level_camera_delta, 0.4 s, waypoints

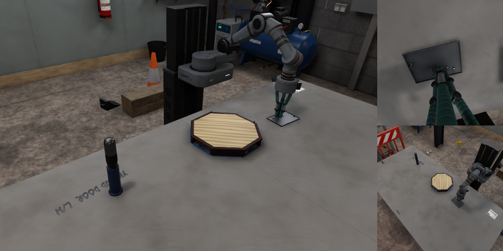R 490 696 1284, -1 100 0, -42 0 -91, 10. Base. Camera 715, 2 52 85, 100 -4 0

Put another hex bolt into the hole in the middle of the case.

R501501500500500500499 B500500500
